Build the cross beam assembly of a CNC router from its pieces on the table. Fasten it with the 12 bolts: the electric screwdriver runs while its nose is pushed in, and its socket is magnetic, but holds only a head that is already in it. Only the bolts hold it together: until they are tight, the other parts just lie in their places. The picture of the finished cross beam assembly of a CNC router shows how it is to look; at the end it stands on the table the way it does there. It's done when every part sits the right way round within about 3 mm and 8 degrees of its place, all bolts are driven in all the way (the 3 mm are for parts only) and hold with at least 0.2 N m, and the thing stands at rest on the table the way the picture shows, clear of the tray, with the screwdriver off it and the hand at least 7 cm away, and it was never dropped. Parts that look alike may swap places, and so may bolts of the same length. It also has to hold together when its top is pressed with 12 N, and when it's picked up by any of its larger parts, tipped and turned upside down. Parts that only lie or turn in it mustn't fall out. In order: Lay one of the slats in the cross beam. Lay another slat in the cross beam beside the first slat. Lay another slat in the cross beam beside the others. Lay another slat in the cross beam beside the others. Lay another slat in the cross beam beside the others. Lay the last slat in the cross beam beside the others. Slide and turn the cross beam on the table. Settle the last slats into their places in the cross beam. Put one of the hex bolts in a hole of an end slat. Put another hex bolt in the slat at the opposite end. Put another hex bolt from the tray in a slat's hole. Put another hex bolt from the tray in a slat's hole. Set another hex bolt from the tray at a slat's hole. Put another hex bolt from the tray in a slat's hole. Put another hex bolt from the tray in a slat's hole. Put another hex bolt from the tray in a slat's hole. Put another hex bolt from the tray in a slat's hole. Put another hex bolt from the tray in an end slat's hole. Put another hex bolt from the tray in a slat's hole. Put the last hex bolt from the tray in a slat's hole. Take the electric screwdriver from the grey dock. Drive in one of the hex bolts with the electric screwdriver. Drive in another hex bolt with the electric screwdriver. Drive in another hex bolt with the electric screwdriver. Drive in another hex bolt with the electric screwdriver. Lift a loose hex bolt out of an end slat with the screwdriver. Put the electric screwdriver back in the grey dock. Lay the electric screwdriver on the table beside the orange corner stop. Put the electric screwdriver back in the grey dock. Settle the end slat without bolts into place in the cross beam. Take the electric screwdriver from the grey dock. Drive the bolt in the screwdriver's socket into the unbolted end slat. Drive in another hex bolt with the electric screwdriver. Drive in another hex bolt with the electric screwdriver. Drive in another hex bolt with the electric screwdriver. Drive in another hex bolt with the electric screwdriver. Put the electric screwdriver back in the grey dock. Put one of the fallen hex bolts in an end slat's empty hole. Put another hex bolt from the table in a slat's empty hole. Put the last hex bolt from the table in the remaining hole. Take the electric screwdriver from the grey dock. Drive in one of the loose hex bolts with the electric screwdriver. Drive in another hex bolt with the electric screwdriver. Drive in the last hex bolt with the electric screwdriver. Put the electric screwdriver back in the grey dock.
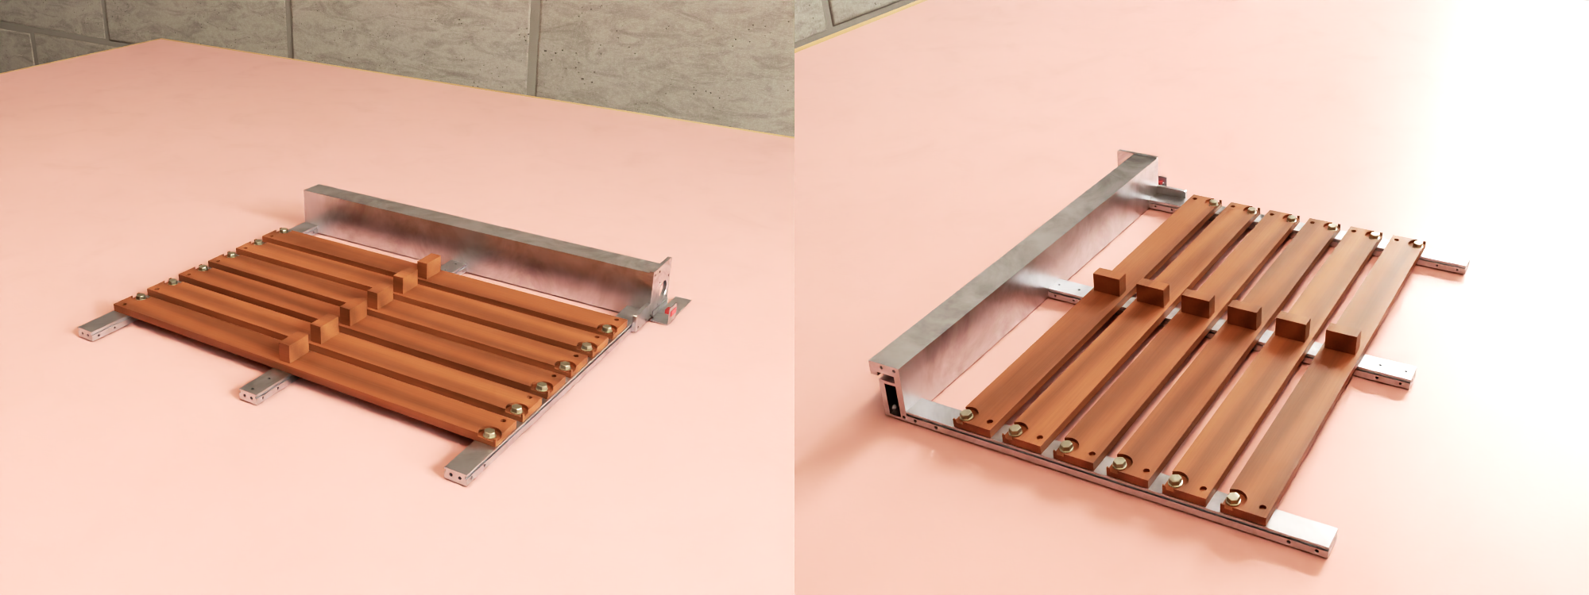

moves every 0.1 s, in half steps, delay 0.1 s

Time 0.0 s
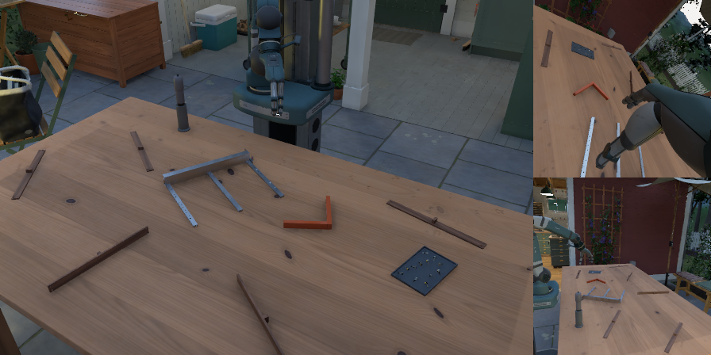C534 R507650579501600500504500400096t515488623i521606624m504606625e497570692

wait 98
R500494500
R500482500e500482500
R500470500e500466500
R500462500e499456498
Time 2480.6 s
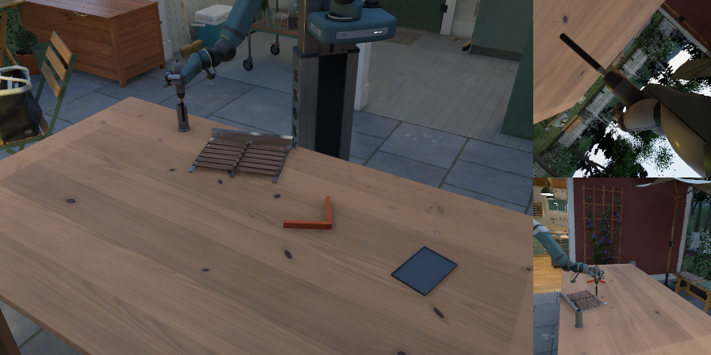C534 R415647623401511500501509400000t535563603i520537569m505535570e513570687

R481500599499514498500
R482502601500514500500
R483502600500514500500
R489500597500514500500i501510487
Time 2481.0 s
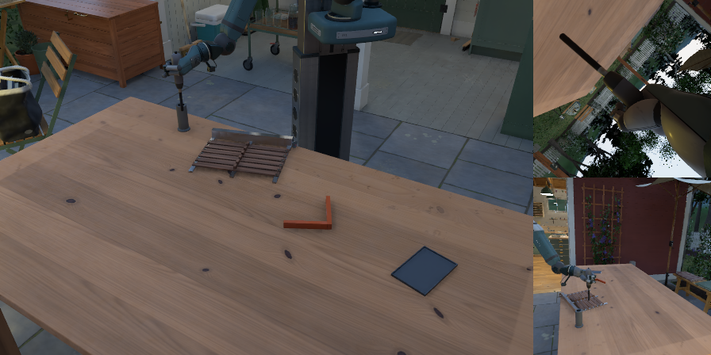C534 R411648645401511510491509401000t535563603i520537569m505535570e511565695

R491498589501514497500
R491498580501512497500
R493496567500510500500
R496498556500508500500m501509487
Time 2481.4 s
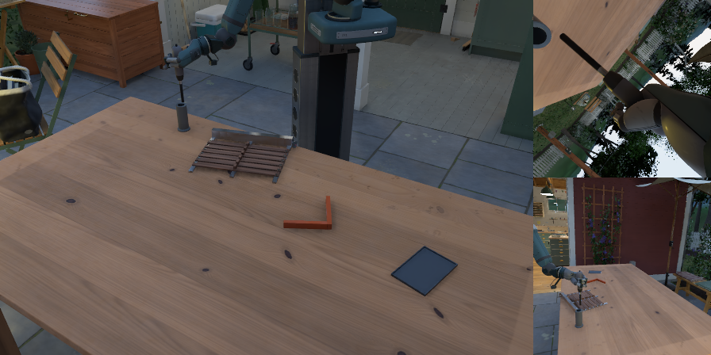C534 R409647664403511520481509402000t535563603i520537569m505535570e509561703

R500498546499508498500
R499498532
hold
hold
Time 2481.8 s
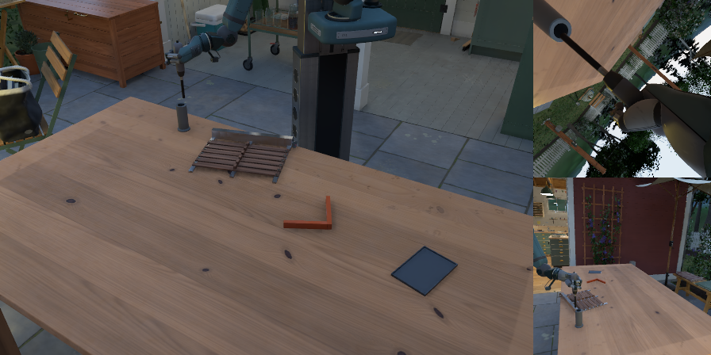C534 R409647671403511523478509403000t535563603i520537569m506535570e509560705

R498498501500500500500
hold
R501498502
hold
hold
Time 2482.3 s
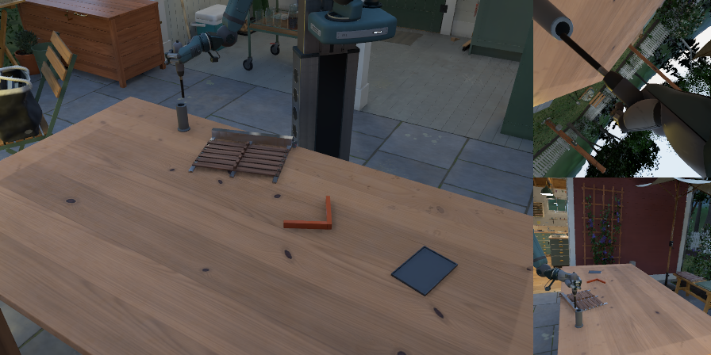C534 R409647671403511523478509403000t535563603i520537569m506535570e509560706

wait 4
R499500494
R491504484499498498500m500509487
R488512477
R490524481500498500500
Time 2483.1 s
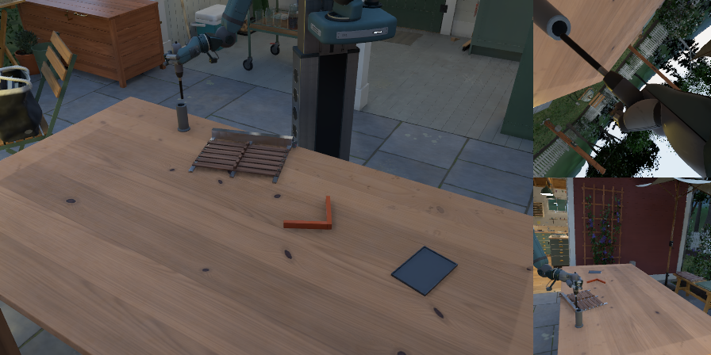C534 R408648669403511522478509403000t535563603i520537569m506535570e508561705

R493530488
R496528493
R501520497
R504510498
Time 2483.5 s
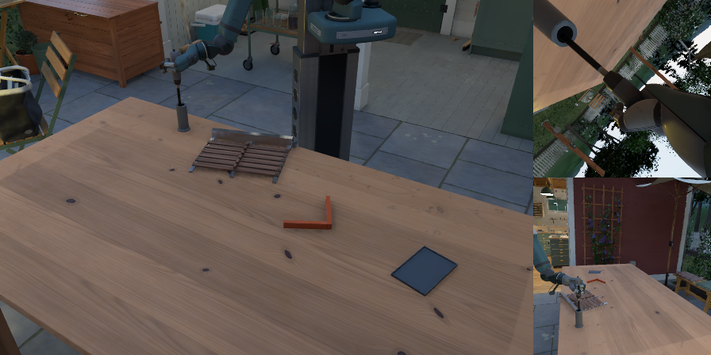C534 R406654667403510522479509403000t535563603i520537569m505535570e505567703

hold
hold
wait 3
R500504500
R500520500
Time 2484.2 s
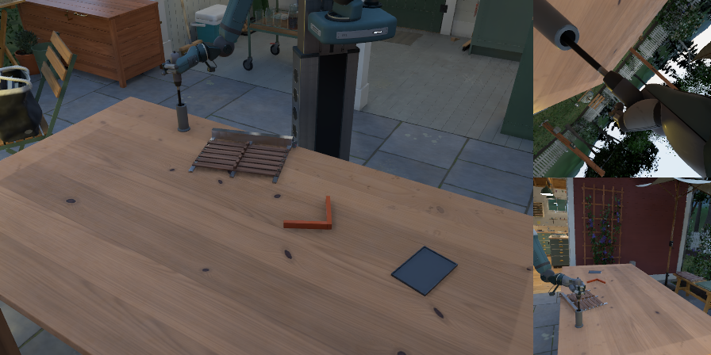C534 R406655667403510522479509403000t535563603i520537569m505535570e505568703

R502536499
R502548499
R499548498499500498500
R502546499
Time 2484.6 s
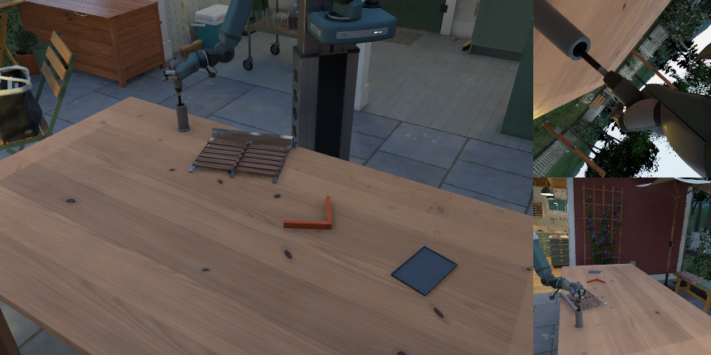C534 R406662667403510522479509403000t535563603i520537569m505535570e502573702

R502540499
R504532498
R504524498
hold
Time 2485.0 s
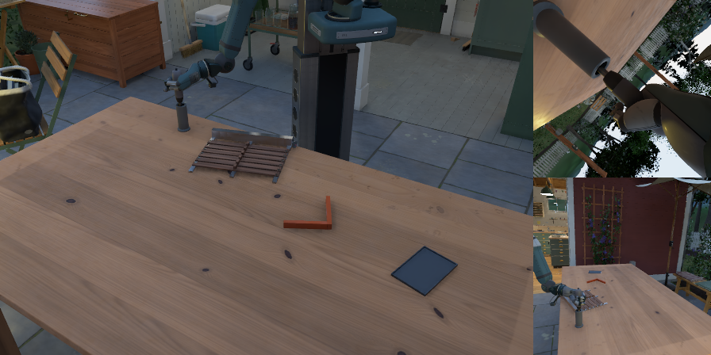C534 R406671667403511522479509403000t535563603i520537569m505535570e500581700

R502502499
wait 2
Rm500509488
R502500499501500497500
R502504499
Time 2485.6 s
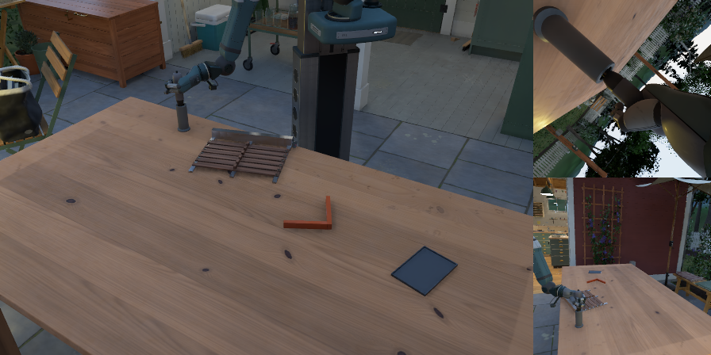C534 R406673667403511522479509403000t535563603i520537569m505535570e499582700

R502506499
R500508500
R500506500
R500504500
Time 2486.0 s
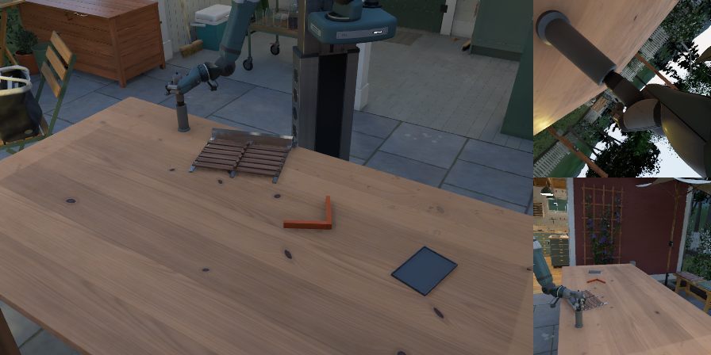C534 R406675667403511522480510403000t535563603i520537569m505535570e499583700

R500504500
hold
hold
hold
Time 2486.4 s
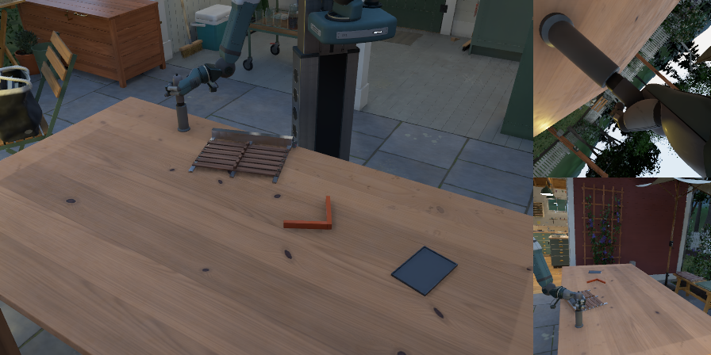C534 R406676667403512522479510403000t535563603i520537569m505535570e499584700

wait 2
R500500500500500500500t499501500i500502499m500503496
Rt499492508i500499518m500503503
Rt497471521i501515545m500513531
Rt491444522i503550555m499540549
Rt483442513i502568536m499560545
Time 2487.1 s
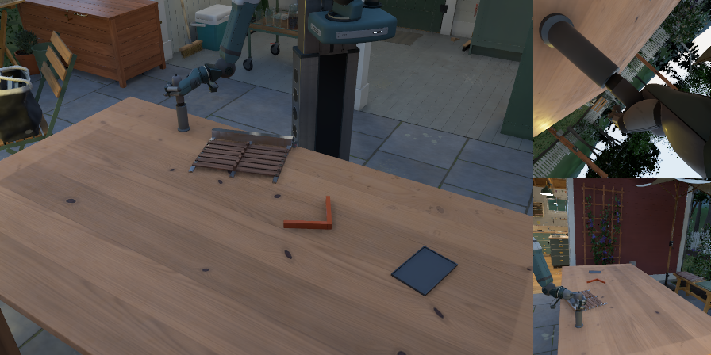C534 R406676666403511522480510403000t535553613i520535590m505537581e499584700

Rt487462502i500552508m499553523
Rt489475495i499524496m499533504
Rm500516499
hold
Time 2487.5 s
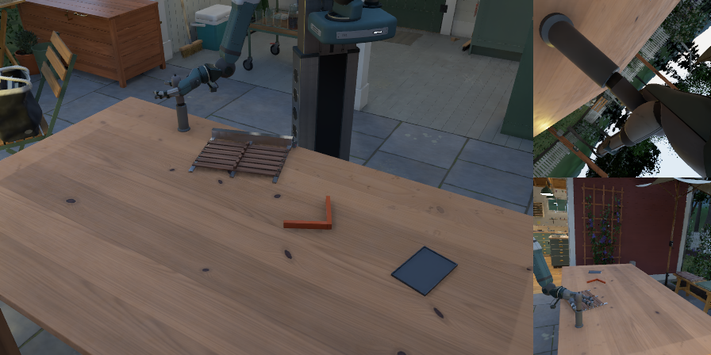C534 R406676667403511522479510403088t519497626i521602626m504598626e499584700

hold
hold
R509498495
R522496490500498500500
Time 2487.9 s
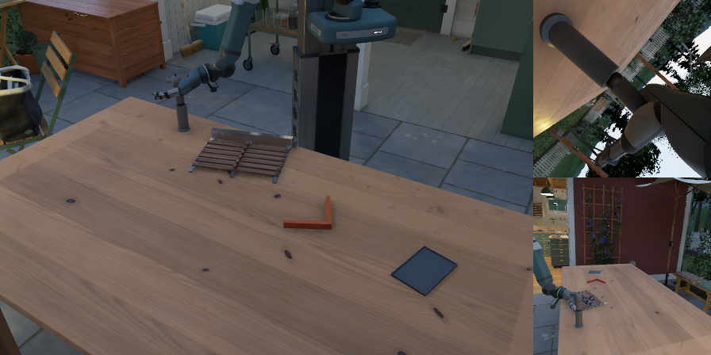C534 R406676667403512522479510403096t516488623i521605624m504606625e499584700

R539494484500494500500
R557494479500492500500
R572492477500490500500
R584490475500490500500
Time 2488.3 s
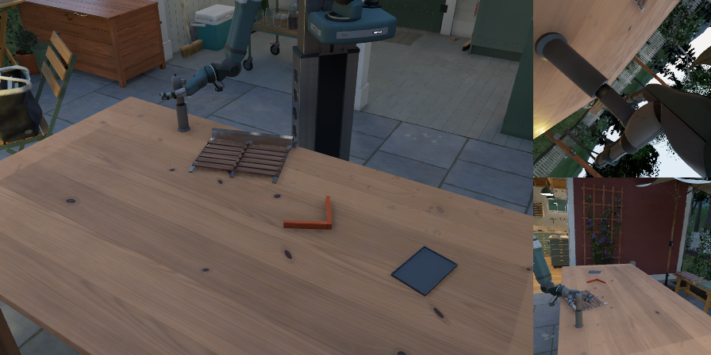C534 R414675663402512518483510402096t516488623i521605624m504606625e501580698

R588484478498490501500
R590482481501488502500
R577472486501490502500
R556456490500492500500
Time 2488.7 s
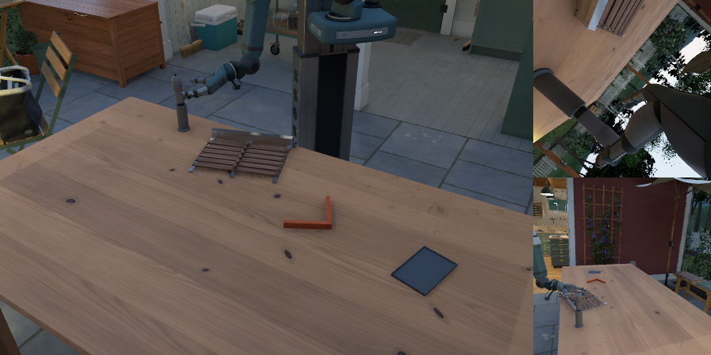C534 R433672658401512510491510401096t516488623i521605624m504606625e507573693

R536448494
R515448499
R504456500
R500466500
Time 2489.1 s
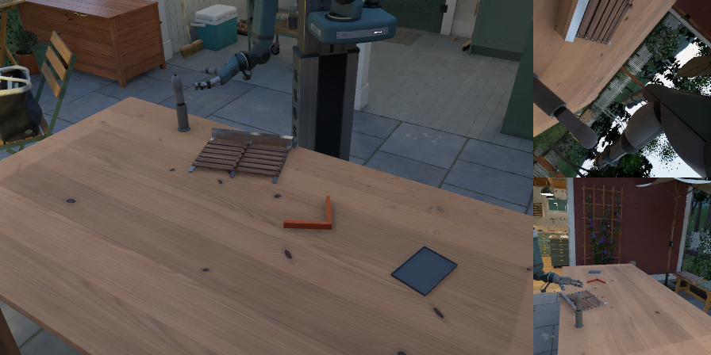C534 R442660656401512506495510401096t516488623i521605624m504606625e514561695

R500478500
R500490500
hold
hold
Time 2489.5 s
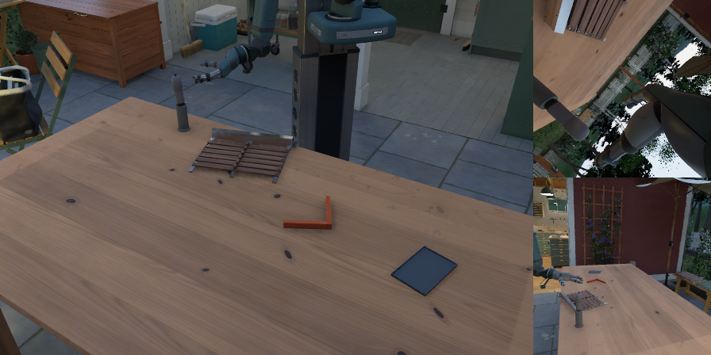C534 R442656656401512506495510401096t516488623i521605624m504606625e516558695

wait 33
Rt499501501i499498501
Rt500518502i497488503m500488501
Rt503544491i495468504m500457488
Rt505552466i497458502m501442464
